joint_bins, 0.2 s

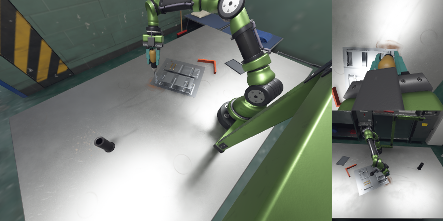R joints 8 49 32 61 -34 103 -144, 482 149 157, -26 31 -91, 78 63 -1, 37. Camera 31 455 531, 39 -35 -85, -66 -75 0

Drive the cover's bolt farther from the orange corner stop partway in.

128 128 128 128 128 128 128 75
